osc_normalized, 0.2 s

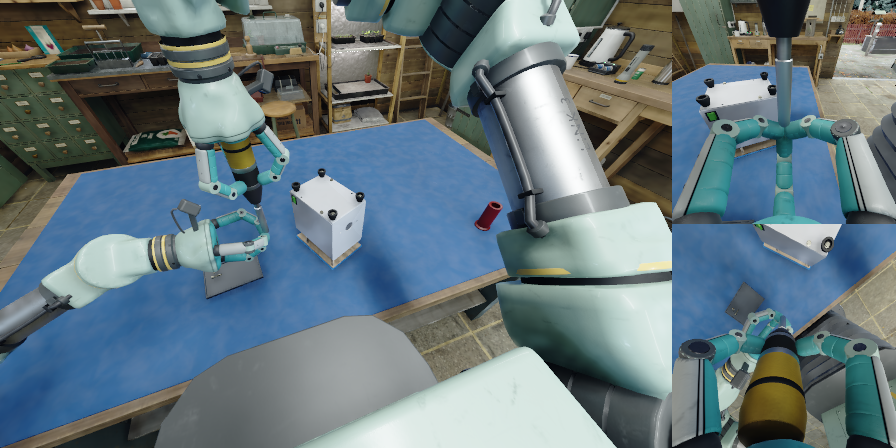R 416 10 353, 4 -3 -100, -95 -30 -3, 30, tips 0 -30 134, 21 9 133, -13 10 131. L 424 5 224, 8 -98 -19, -85 -17 49, 0, tips 0 9 133, 7 -4 133, -6 -3 132. Base. Head -19 47. Camera 102 -24 572, 65 -22 -73, -32 -95 0

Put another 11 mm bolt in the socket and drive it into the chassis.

[0.001, -0.008, -0.001, 0.008, -0.009, 0.212, 0.78, 0.000, 0.000, 0.000, 0.000, 0.000, 0.000, 0.000, 0.000, 0.000, 0.000, 0.000, 0.000, 0.000, 0.000, 0.000, 1.00, 0.000, 0.000, 0.000, 0.000, 0.000, 0.000, 0.000, 0.000, 0.000, 0.000, 0.000, 0.000, 0.000, 0.000]
